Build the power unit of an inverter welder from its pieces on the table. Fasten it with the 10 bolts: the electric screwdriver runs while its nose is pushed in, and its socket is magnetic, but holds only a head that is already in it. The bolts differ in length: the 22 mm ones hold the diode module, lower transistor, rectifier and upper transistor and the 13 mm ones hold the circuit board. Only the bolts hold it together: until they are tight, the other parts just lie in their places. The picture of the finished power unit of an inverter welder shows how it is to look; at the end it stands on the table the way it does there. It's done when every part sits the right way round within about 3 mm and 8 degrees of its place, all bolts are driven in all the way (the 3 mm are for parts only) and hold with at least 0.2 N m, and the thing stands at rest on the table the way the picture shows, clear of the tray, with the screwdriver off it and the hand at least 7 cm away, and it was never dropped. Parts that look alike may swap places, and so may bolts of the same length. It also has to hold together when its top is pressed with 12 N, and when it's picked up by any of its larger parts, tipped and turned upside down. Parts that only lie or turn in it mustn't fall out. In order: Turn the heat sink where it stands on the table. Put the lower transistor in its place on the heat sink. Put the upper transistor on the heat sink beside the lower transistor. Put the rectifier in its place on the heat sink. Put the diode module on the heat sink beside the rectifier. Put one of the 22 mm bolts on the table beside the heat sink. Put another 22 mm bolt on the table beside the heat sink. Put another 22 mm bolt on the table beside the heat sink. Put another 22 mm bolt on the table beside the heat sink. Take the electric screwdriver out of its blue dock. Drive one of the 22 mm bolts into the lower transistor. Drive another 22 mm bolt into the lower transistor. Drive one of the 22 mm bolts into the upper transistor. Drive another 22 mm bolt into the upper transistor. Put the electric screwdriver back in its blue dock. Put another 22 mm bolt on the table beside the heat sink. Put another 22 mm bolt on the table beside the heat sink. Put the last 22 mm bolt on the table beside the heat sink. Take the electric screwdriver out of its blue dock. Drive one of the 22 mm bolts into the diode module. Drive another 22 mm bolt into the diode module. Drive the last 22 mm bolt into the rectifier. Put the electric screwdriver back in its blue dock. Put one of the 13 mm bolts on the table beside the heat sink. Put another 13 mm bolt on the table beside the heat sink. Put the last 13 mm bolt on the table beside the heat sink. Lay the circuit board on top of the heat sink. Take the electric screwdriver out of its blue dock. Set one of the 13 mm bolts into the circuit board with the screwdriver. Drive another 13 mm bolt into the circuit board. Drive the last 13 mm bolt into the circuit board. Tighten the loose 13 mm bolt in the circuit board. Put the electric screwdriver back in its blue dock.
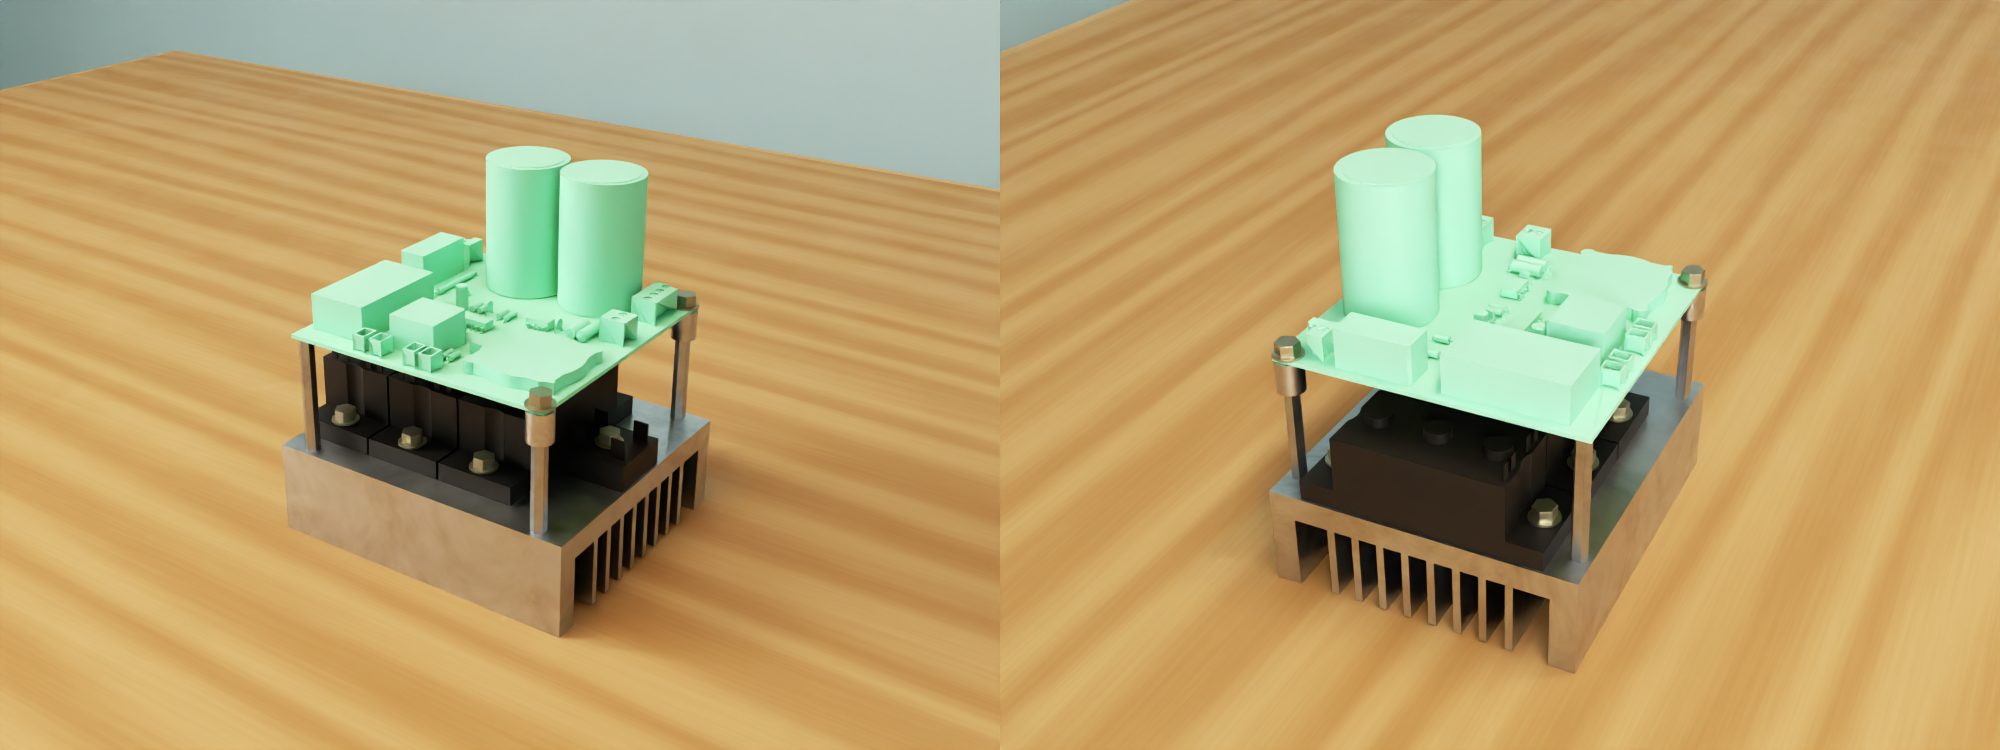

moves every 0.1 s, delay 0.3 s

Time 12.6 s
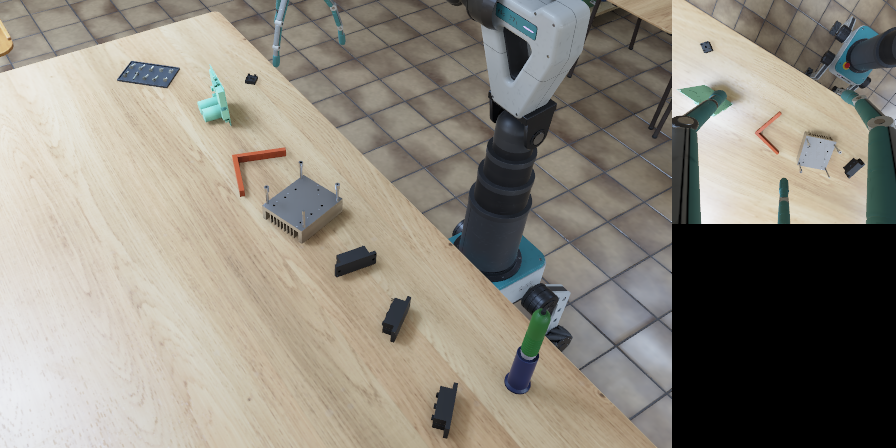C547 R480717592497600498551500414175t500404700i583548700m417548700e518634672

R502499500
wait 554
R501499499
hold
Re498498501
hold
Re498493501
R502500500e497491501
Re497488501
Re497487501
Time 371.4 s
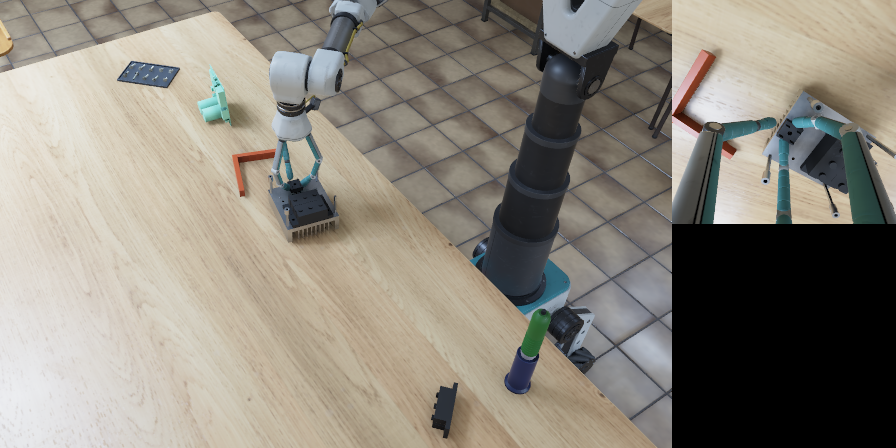C547 R478778542496600499537501407026t500481699i517510700m483509700e522696622

hold
hold
R501501500
hold
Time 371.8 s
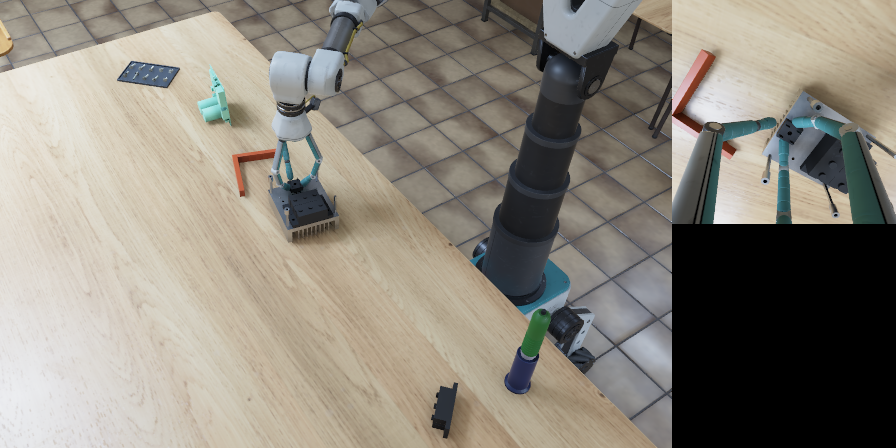C547 R478778542496600499537501407026t500481699i517510699m483509699e522696622

Rm501501500
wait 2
Rm501501501
Ri500500501
hold
Rm501500500
hold
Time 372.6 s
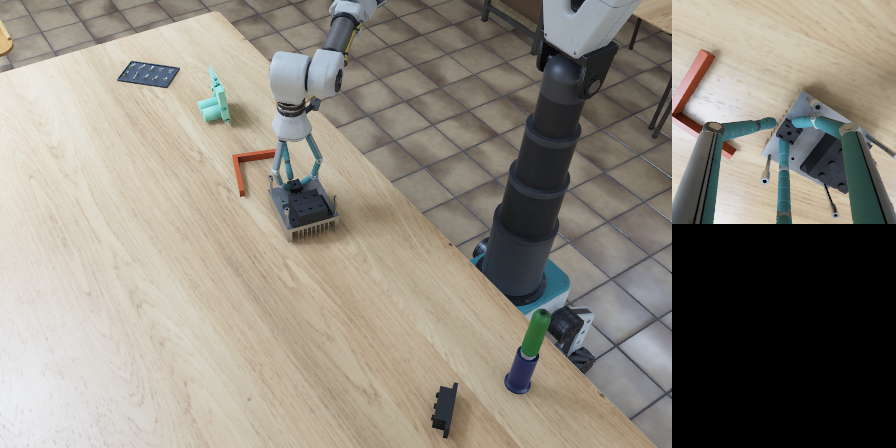C547 R478778542496600499537501407026t500481699i517510699m483510699e522696622

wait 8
Ri499501500m500500499
hold
hold
hold
Rm501500500
hold
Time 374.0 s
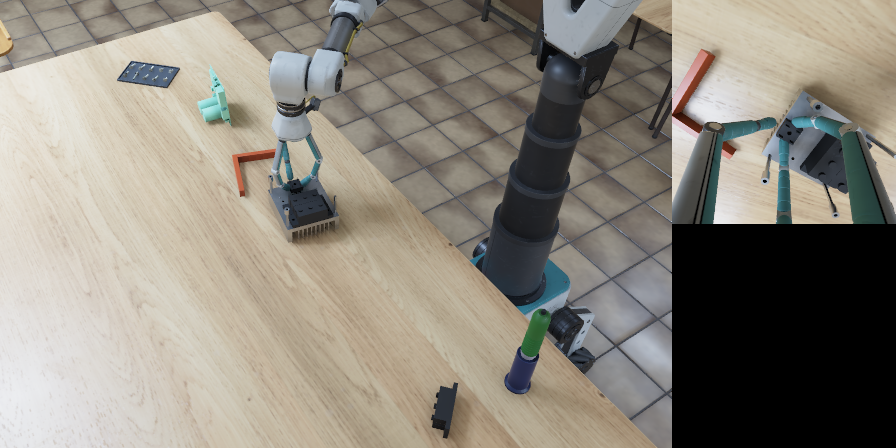C547 R478778542496600499537501407026t500481699i517510699m483510699e522696622

Rm501500501
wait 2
Ri499500501
R502501500
hold
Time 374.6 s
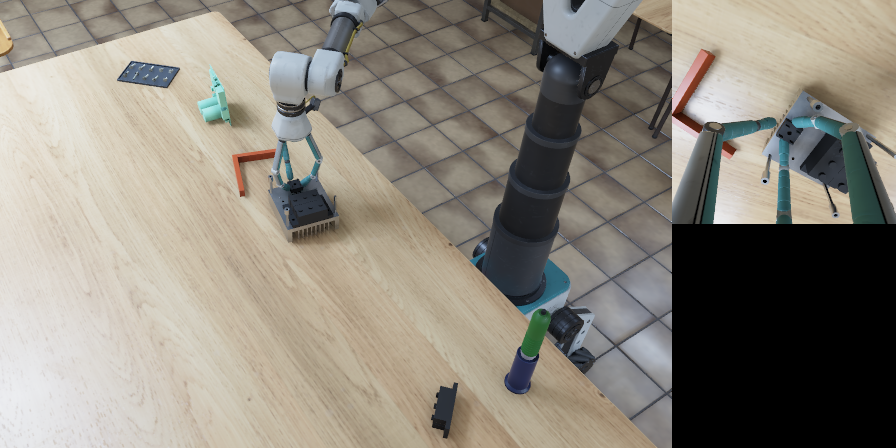C547 R478778542496600499537501407026t500481699i517510700m483510700e522696622

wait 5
Ri500501500
Rm501500499
hold
hold
hold
Rm501500500
hold
hold
hold
Ri501500501
hold
hold
Rt500499500i502501501
hold
Rt500498500i503502501m499501500
Ri504502501m498502500
R502501501t500497500i506503501m497503500
hold
R501501501t500497500i504503500m497501500
Ri505502501
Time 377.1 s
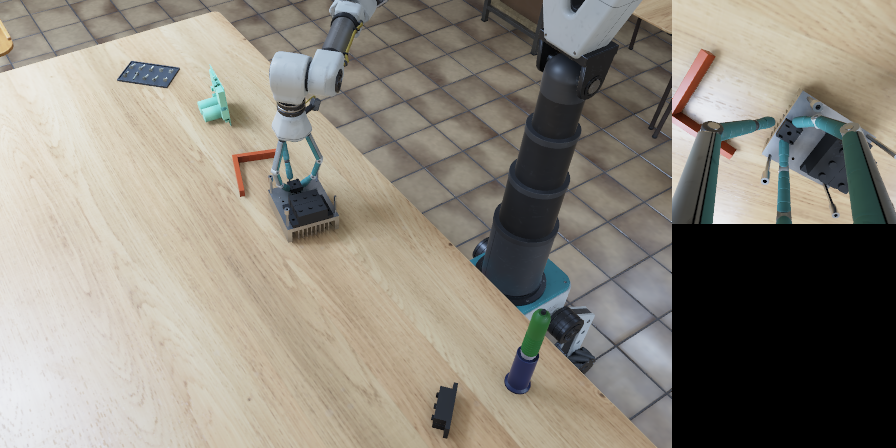C547 R478778542496600499537501407030t500479699i518511699m481511699e522696622

R501501501t500497500i506503501m495502501
Ri507503501
Rt500497500i509504501m494503501
Rt500496500i510505501m492504501
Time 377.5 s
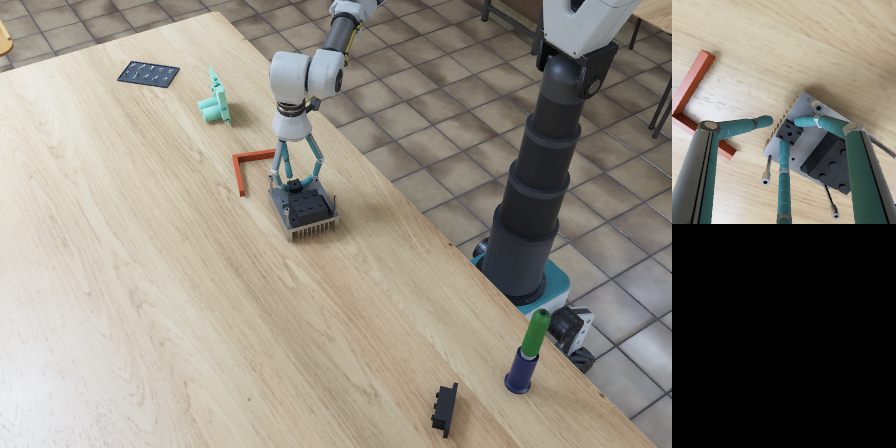C547 R478778542496600499537501407035t500475699i520512699m480512699e522696622

Ri510504502m492504501
Ri508504502m493504501
hold
hold
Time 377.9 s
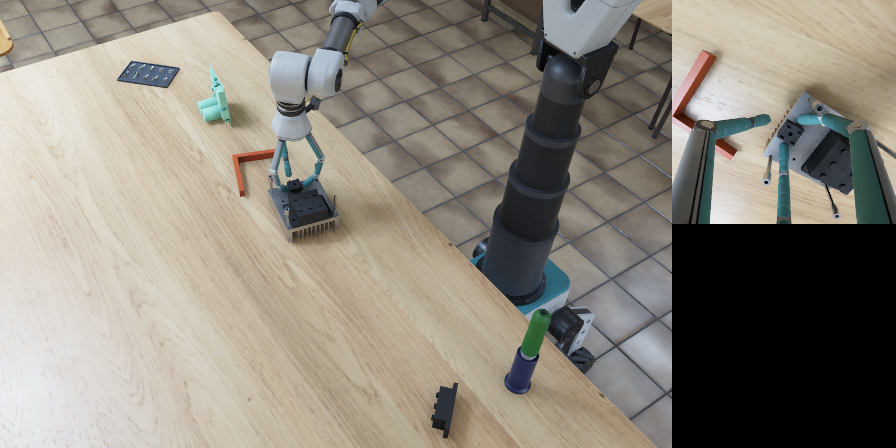C547 R478778543496600499537501407047t500470699i526515699m475514699e522696622

Rm498501501
Rm499501501
Ri505502502m500501501
Ri504502501
Rm501500500
R502502500i503502501
Rm502500500
Ri502502501
hold
Ri501501501m503499500
hold
Ri500501501m504499499
hold
Ri500501501
Ri500501501m499500500
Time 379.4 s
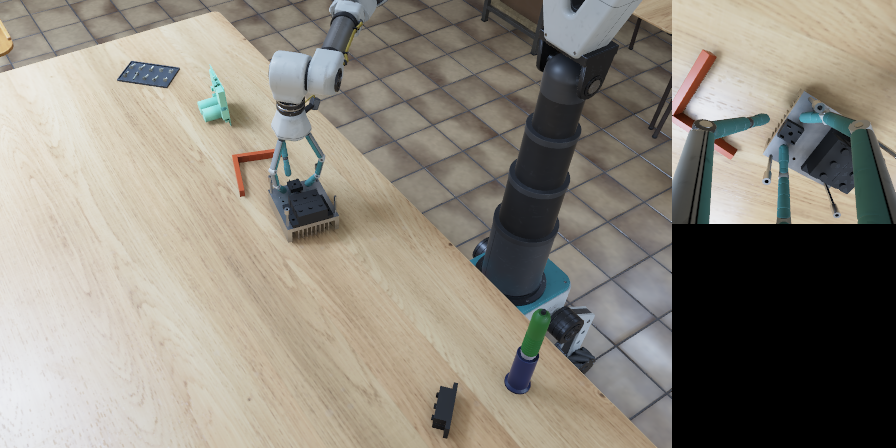C547 R477778543496600499537500407051t500470699i528516700m472516700e522696622

hold
hold
Ri500501501
hold
Ri499501501
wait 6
Ri499501501
hold
hold
hold
Ri498500501
hold
hold
hold
hold
hold
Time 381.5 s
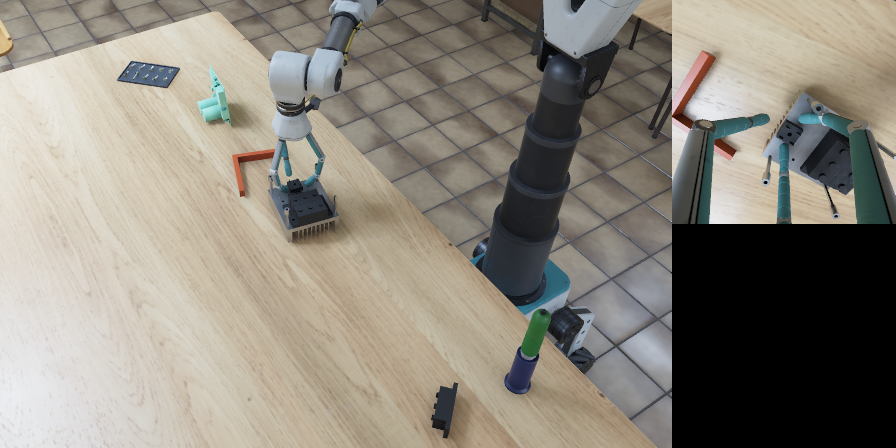C547 R478778543497600499538500407048t500470699i527515699m474515699e522696622

hold
hold
hold
hold
hold
Ri498501501
hold
hold
hold
hold
hold
hold
Ri498501500
hold
hold
hold
hold
Ri497500501
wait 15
Ri498501500
hold
hold
hold
hold
hold
Ri497500501
hold
R500500500
R500499500
R500493500
R500485500i498501500
R501475499500499501500t500499500
R502465497500498500500t500501500i502500499
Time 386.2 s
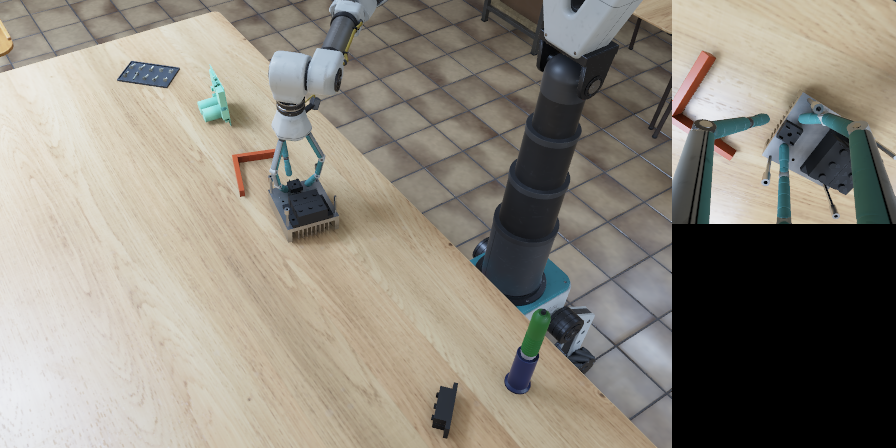C547 R478778543497600499538501407048t500470699i526515700m474515699e522696622

R503461490500495500500t500497500i505501500m497502501
R505461482501492500500t500499500i502499500m499500501
R509468470501486500500t500494500i505502500m495503500
R512476459501481500500t500499500i501500500m499500500
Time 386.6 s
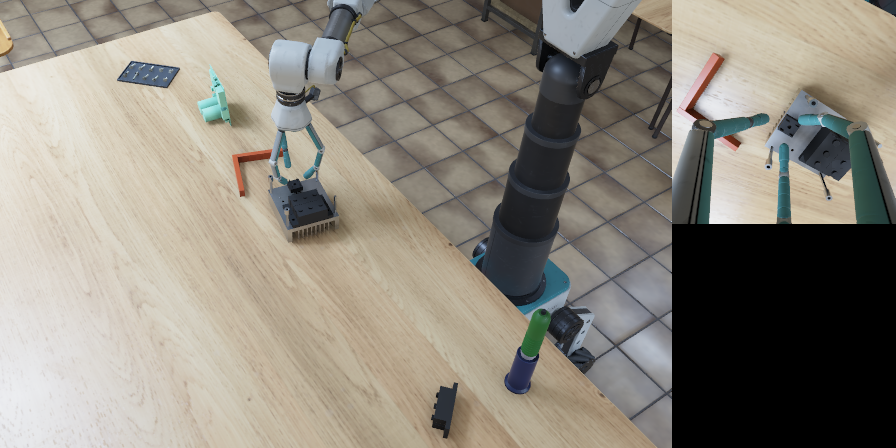C547 R478770542496600499539501408048t500470699i525516699m474515699e521694623

R515485449500476500500t500495500i505503500m495503500
R516492443500473500500t500498500i502501500m498501500
R518496440500471500500t500495500i505503500m495503500
R519497438500470500500t500497500i502501500m498501500
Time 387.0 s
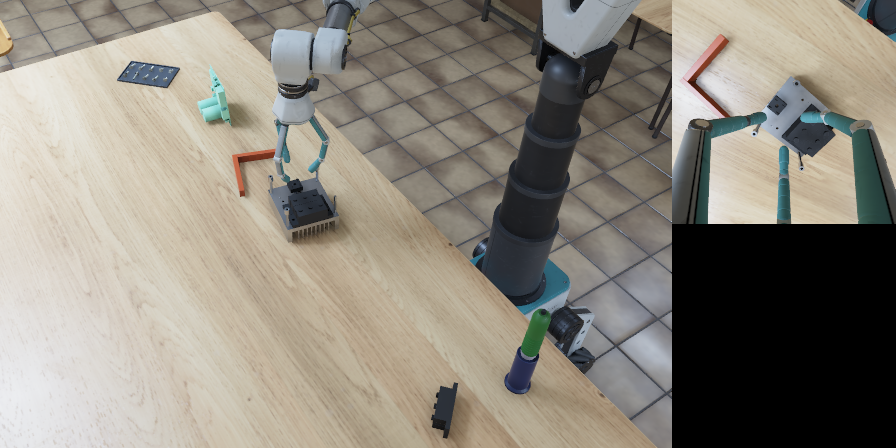C547 R480760532496600499554501416056t500465699i530517700m470517700e517692617

R519498439500470500500t500495500i505503500m496503500
R518498440500471500500t500491500i508505500m492505500
R516498446499474500500t500490500i509505500m491505500
R513498454499478500500
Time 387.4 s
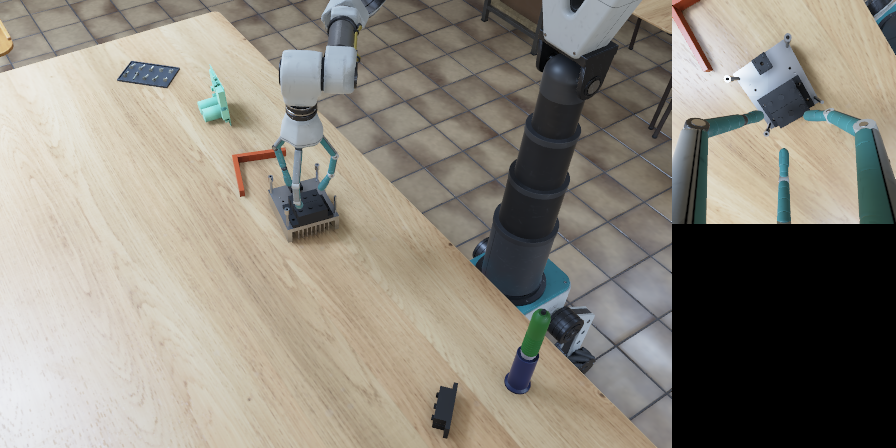C547 R485759512497600498578501438066t500460699i534519700m466519700e514691600

R510498466499484500500
R507498477500489500500i501501500
R505498487500494500500
hold
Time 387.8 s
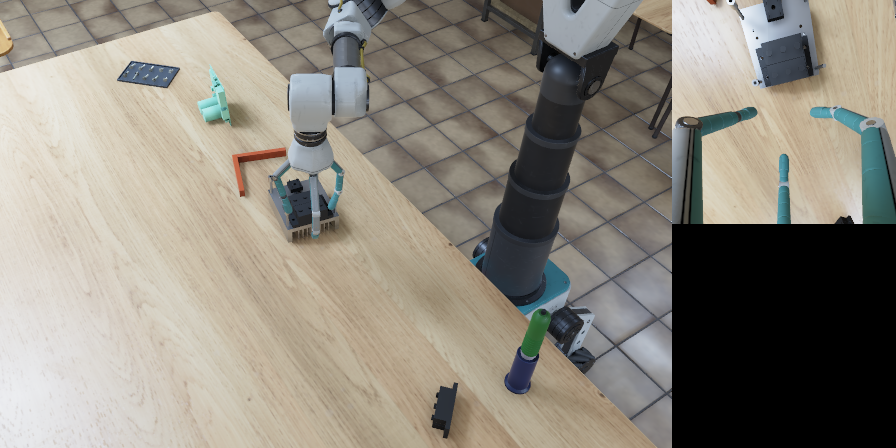C547 R489758494498600497593500463086t500450699i543524700m457525700e514689584

hold
hold
hold
hold
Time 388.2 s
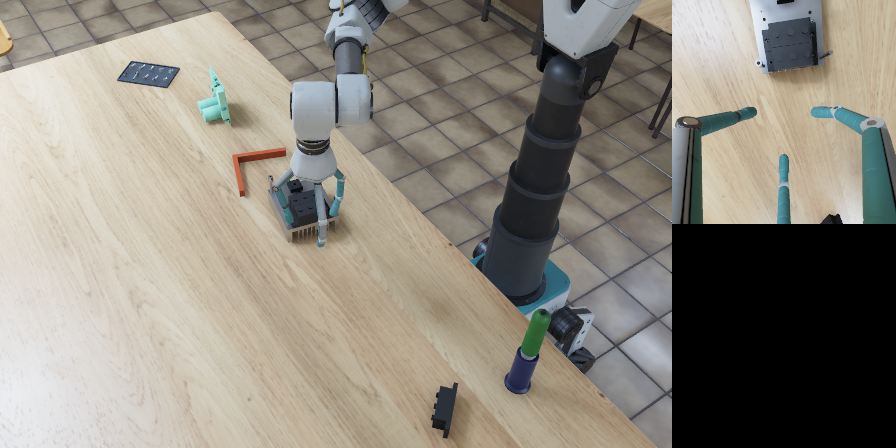C547 R491758489499600497596500470087t500450699i543525700m457525700e514688578

hold
B500505500
B500514500
B500524500
B500534500
B500544500
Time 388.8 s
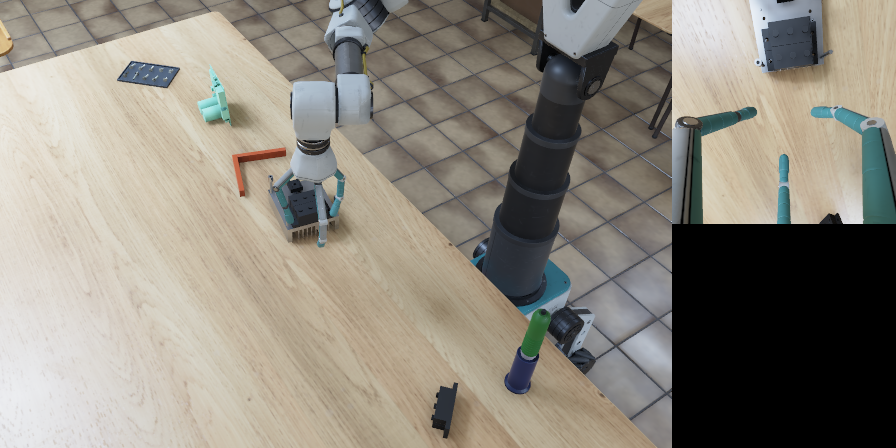C547 R491758489499600497595500470087t500450699i543525700m457525700e514688577

B499551500
B499556500
B500560500
R497500506499500500500 B500563500
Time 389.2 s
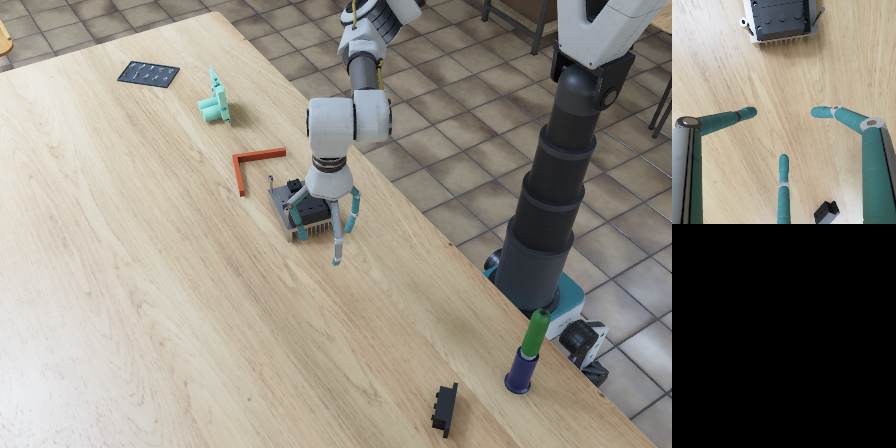C547 R500758474499600497596500470087t500450699i543525700m457525700e522688563

B499565500
B499567501
B500568501
B500567500
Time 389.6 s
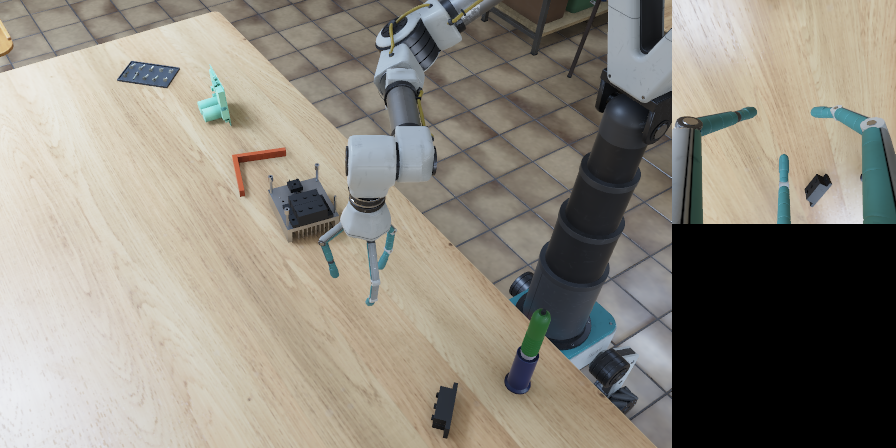C547 R515758451499600497596501470087t500450699i543525700m457525700e536688543

B499564500
B499559500
B500551500
R498499505 B500542500
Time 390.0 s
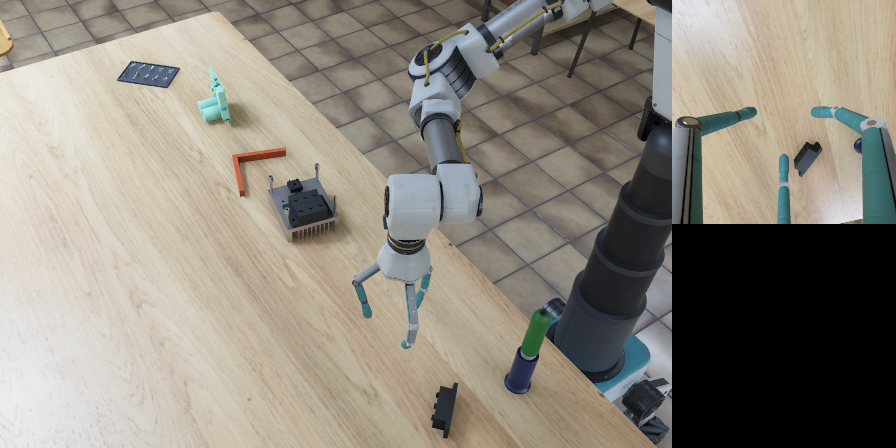C547 R530758428499600497596500471087t500450699i543525700m457525700e552688519

B500533500
B500524500
B500516500
hold
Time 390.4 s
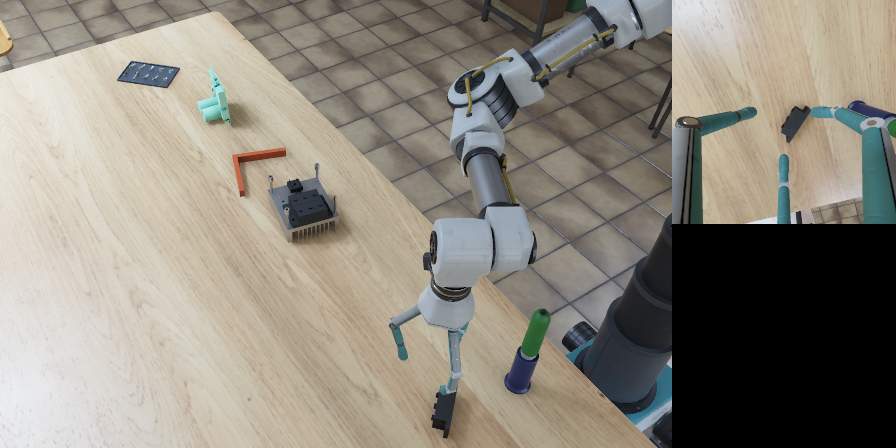C547 R543758408498600498596501471087t500450699i543525700m457525700e564688500

hold
hold
hold
hold
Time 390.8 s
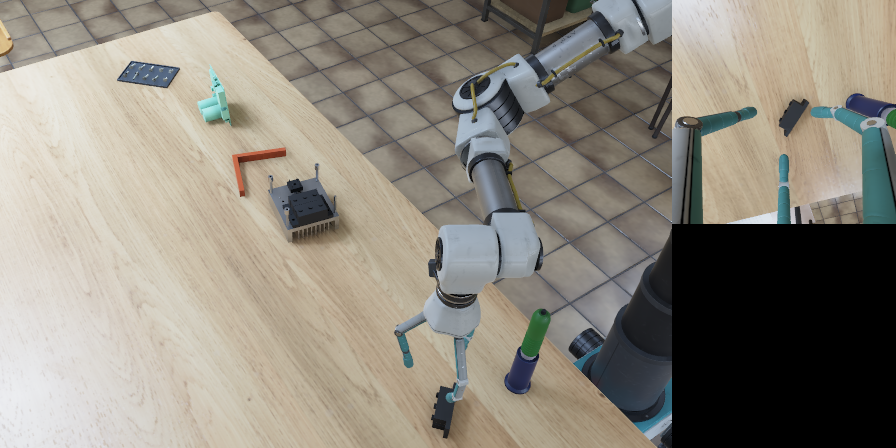C547 R545758405499600497596500471087t500450699i543525700m457525700e568688495

hold
hold
hold
hold
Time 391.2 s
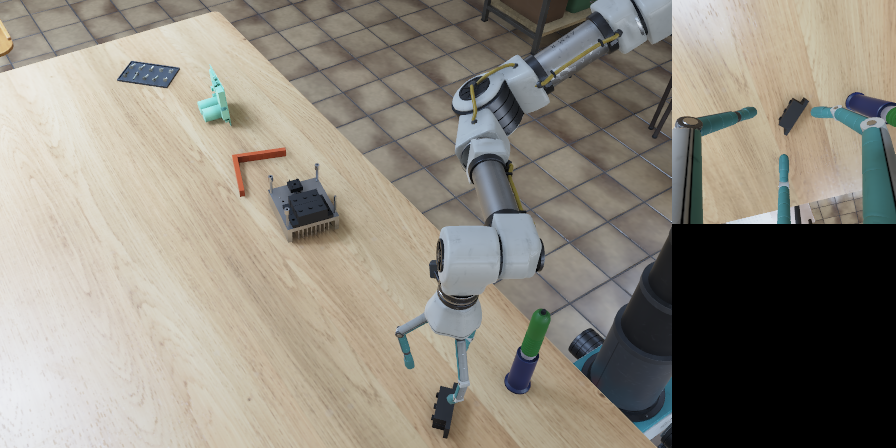C547 R545758405499600497596500471087t500450699i543525700m457525700e569688494

hold
hold
hold
hold
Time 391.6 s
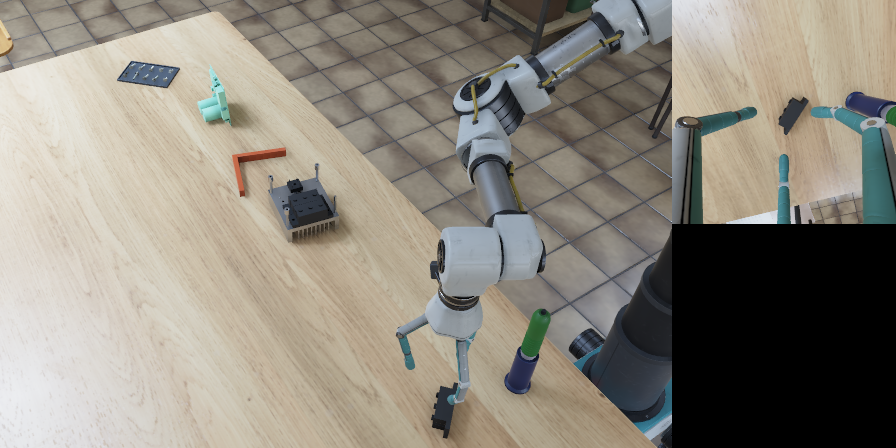C547 R545758405499600497596500471087t500450699i543525700m457525700e569688494

hold
R501503500
R501509501
R500517501
R500523501
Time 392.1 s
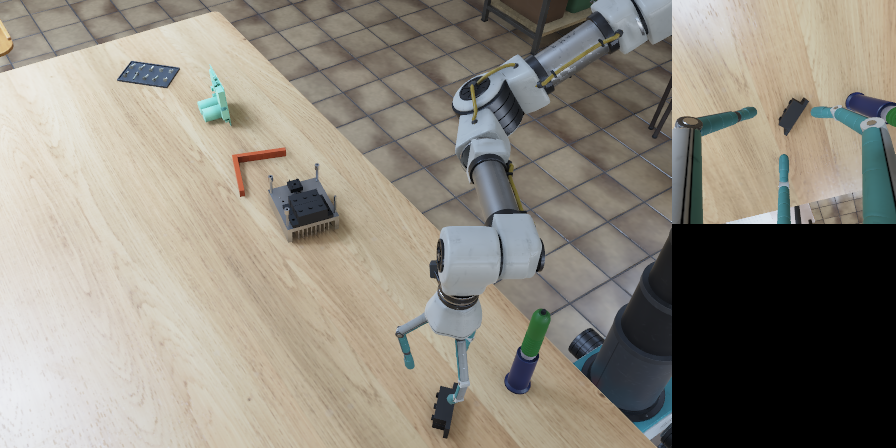C547 R545758405499600497596500471087t500450699i543525700m457525700e568688494

R500523500
R500520500
R501513500
hold
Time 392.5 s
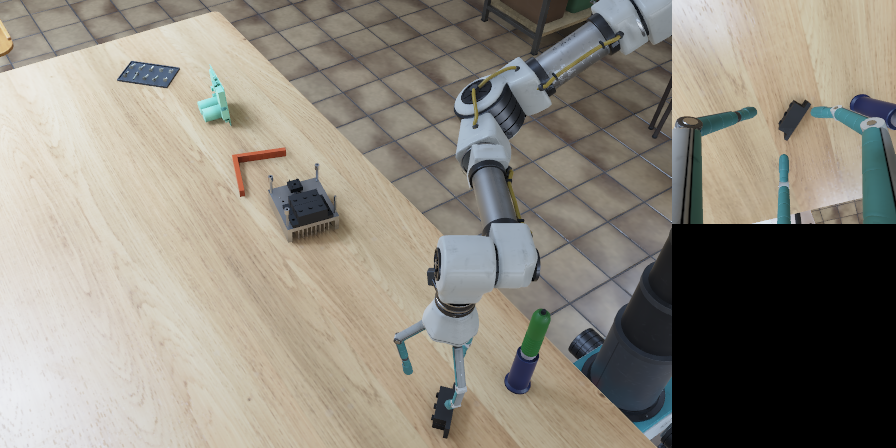C547 R545764405499600497596500471087t500450699i543525700m457525700e569690494

hold
hold
R501499500
hold
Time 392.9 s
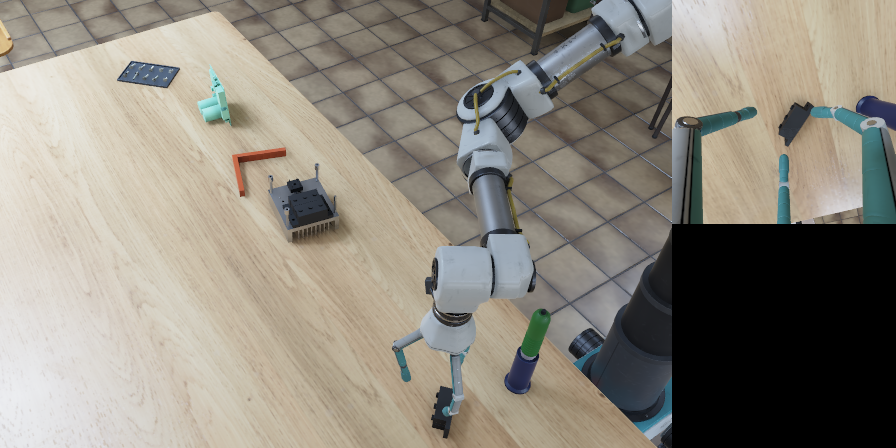C547 R545769405499600497596500471087t500450699i543525700m457525700e571691493

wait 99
R501501500
R499506500
R498514500
R496523500
R496528500
R496529501
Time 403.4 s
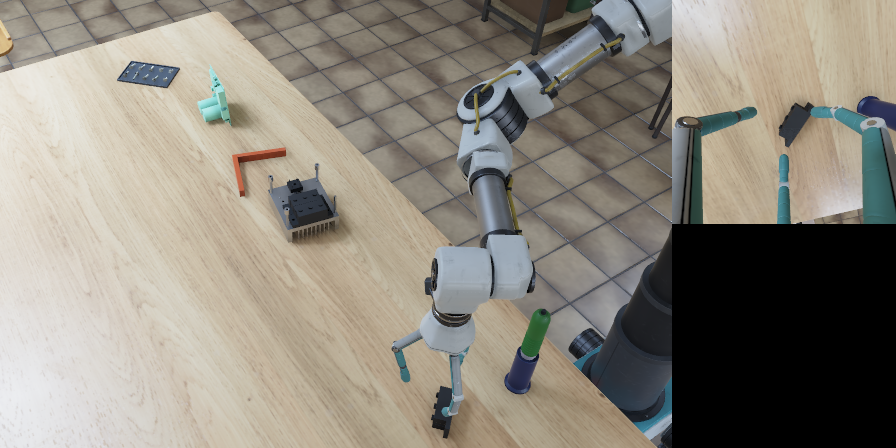C547 R544770405499600497596500471087t500450699i543525700m457525700e571692493

R498526501
R500521500
R501515500
R501509500
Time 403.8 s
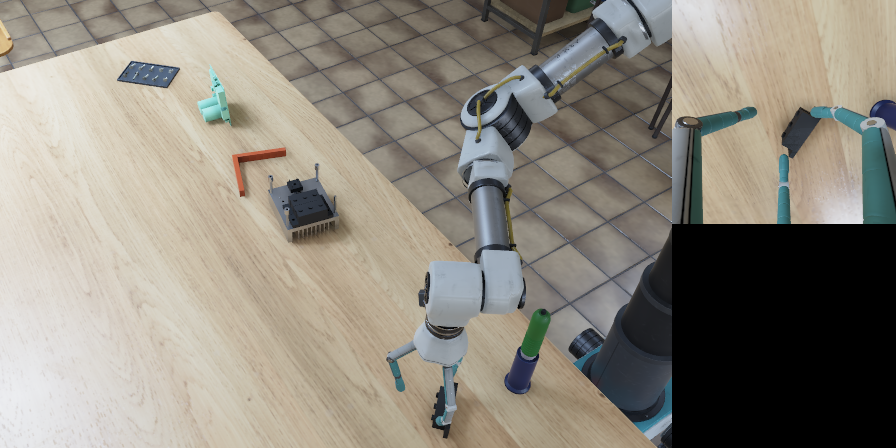C547 R543778405499600497596500471087t500450699i543525700m457525700e573694492

R501505500
hold
hold
hold
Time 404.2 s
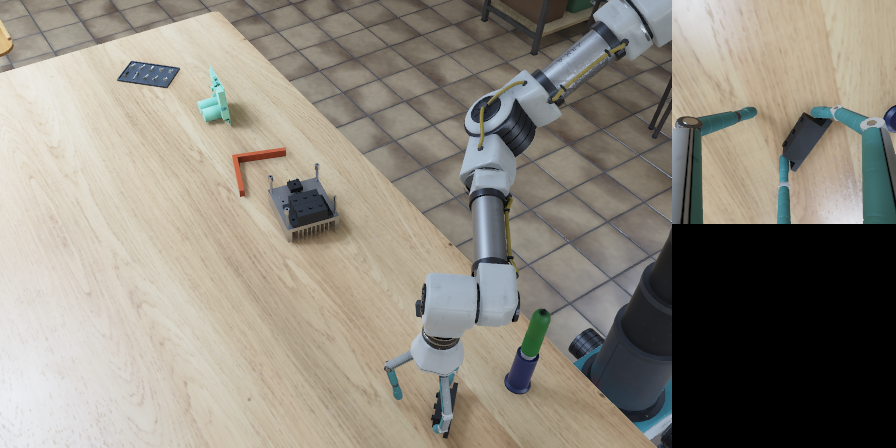C547 R542785405499600497596500471087t500450699i543525700m457525700e575695491

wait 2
Rt500501500i499499500m501500500
Rt500503500i497498500m503498500
R502498500t500507499i491495499m509495499
R503498500t500511499i486492498m514492498
R504499499t500512499i487492498m514492498
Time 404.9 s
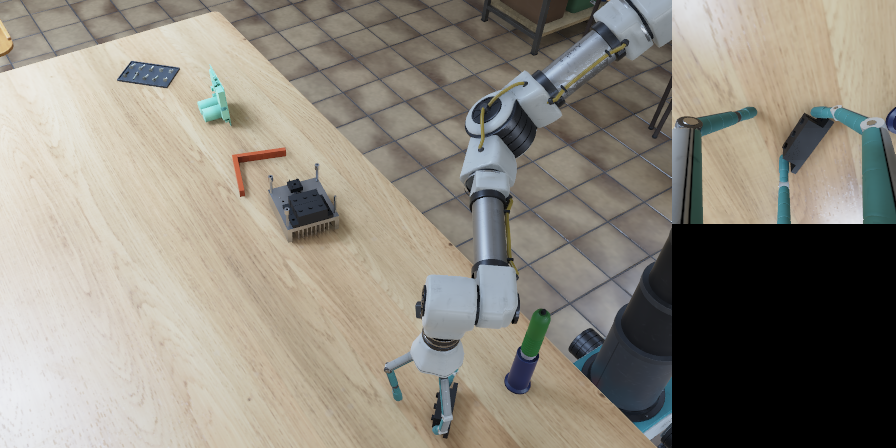C547 R542785405499600497596500471086t500450699i543525700m457525700e575695490

Rt500500501i500501501m500501501
R503499499t500499501i500503501m500502501
R504499499i496502501m503502501
Ri498502500m502502500
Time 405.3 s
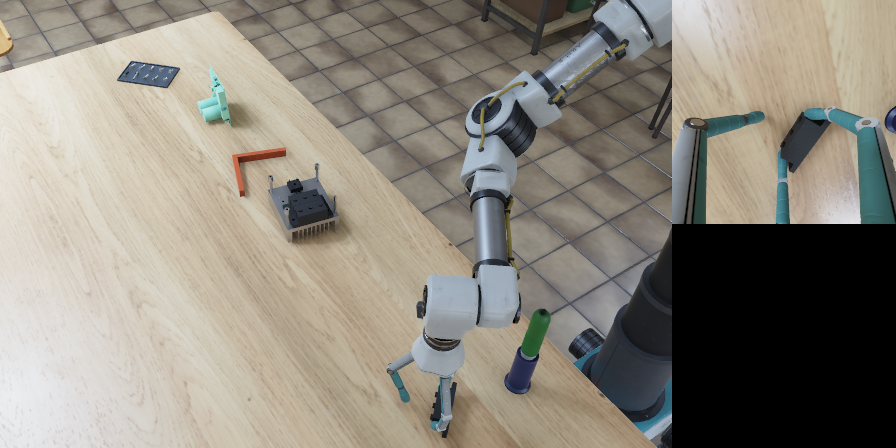C547 R543785405499600497596500471066t500463698i537518699m464518699e575696491

Rt500501500i497500500m503500500
Rt500506499i492497498m509497498
Rt500510498i486493497m514493497
Rt500510498i484493497m516493497
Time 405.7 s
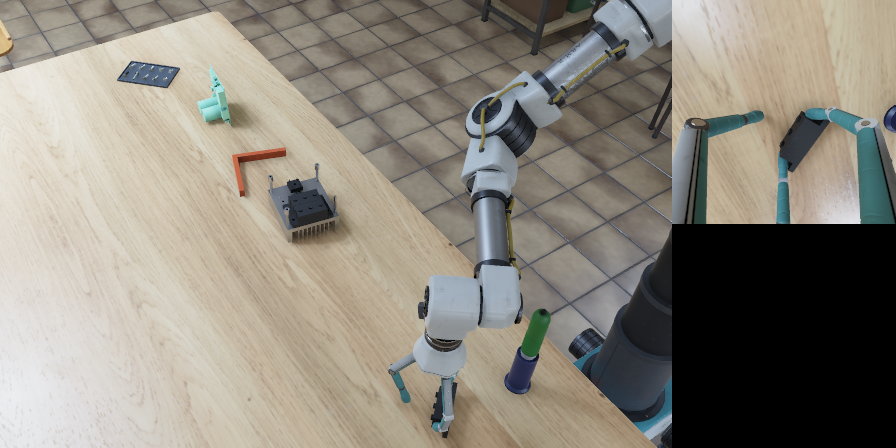C547 R543785405499600497596500471070t500461699i538520700m463520700e575696490

hold
R501498500t500493502i495502501m505502501
Ri494502500
Ri492502500m507503500
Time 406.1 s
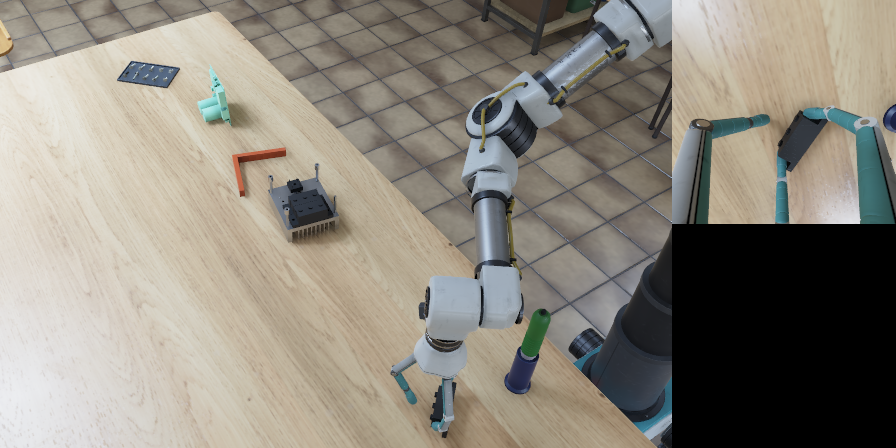C547 R544786405499600497596500471059t500472697i536517699m464516699e575696490

Ri491501500m508502499
Ri490500500m509501499
Ri489500499m510500499
Ri488500499m511500499
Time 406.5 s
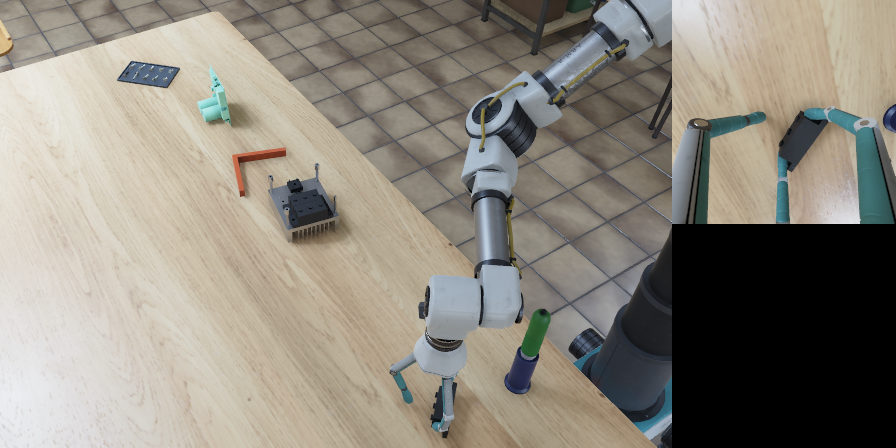C547 R543785405499600497596500471066t500464700i536519700m464519700e575696491

Rm512500498
Ri487499498m513500498
Ri486499498
Ri485499498m514499498
Ri484499498m515499498
Ri484498497m516498497
Ri483498497m517498497
Ri482498497m518498497
Ri481498497m518498497
Rm519498497
Ri480498496m520497497
Ri479497496m521497497
Ri478497496m521497496
Rm522497496
Ri477497496m523497496
Ri476497495m524497496
Ri475497495m524496496
Rm525496495
Ri474497495m526496495
Ri473496495m527496495
Ri473496494
Ri472496494m528495494
Ri471496494m529495494
hold
Ri470496493m530495494
Ri469496493m531495494
Rm531495493
Ri468495493m532494493
Ri467495493m533494493
Ri466495492
Rm534494492
Ri465495492m535494492
hold
Ri464495491m536494492
Ri463495491m537493491
hold
Ri462494491m538493491
Ri461494490
Rm539493490
Ri460494490m540493490
hold
Ri459494489m541492490
Ri458494489m542492489
hold
R501497500i457493489m543492489
R501492500i457493488
R501484500i456493488m544492488
R501476499501501502500
R501471497502501506500i455493488
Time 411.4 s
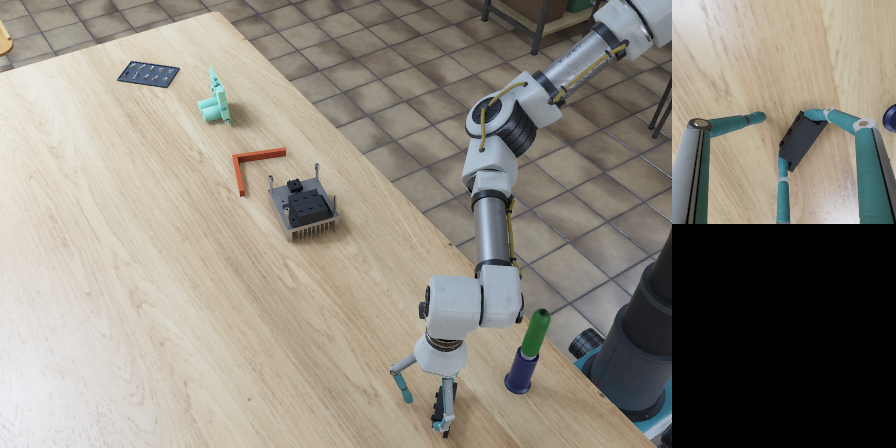C547 R544785405499600497596500471064t500464700i535519700m465519700e575696491

R501471493503500512500m545492488
R500477489505500519500
R499483485507500525500i454493488m545493488
R498488482509500531500i454494488
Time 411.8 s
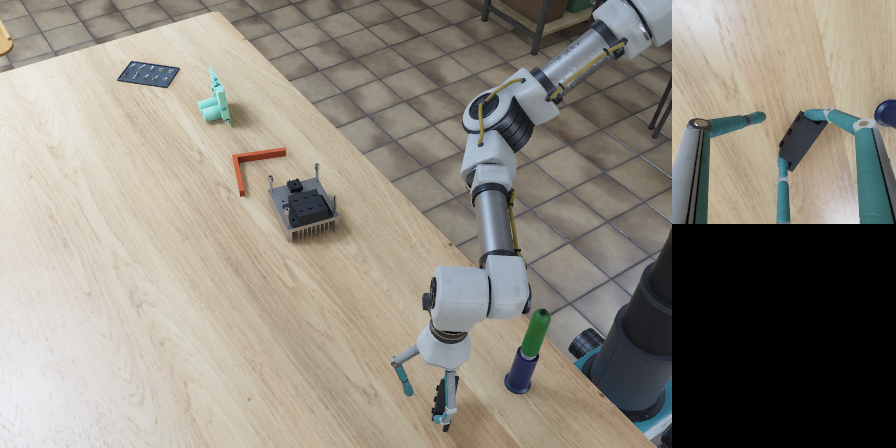C547 R543778405495600498595504470064t500464700i535519700m465519700e574694491

R498490480510500534500
R497492480510500536500
R497495481509500536500
R498498482509500535500m545494488
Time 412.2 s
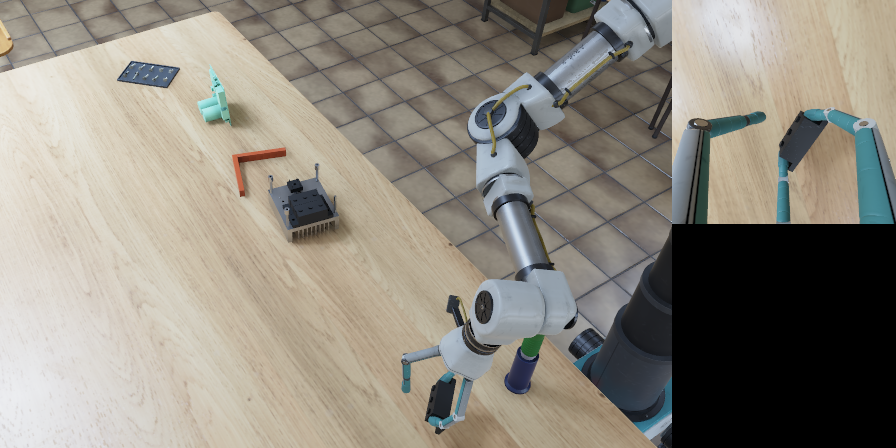C547 R540772401467594506590534472064t500464700i535519700m465519700e575694486

R499503484509500533500
R500510487508500531500
R501518491507499527500m546494487
R502522495505499523500
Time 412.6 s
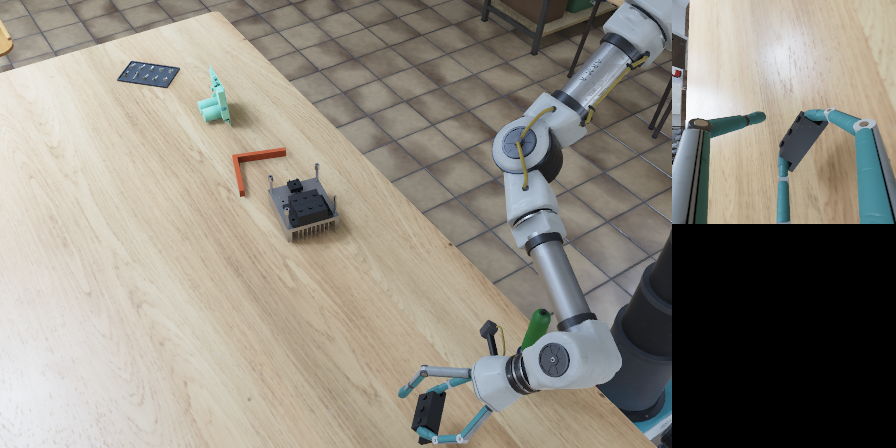C547 R535769395433572516569569478065t500464700i535520700m465519700e583695471

R502522498504499517500
R502518499502499511500
R503512499501499506500
R505508499i454494487
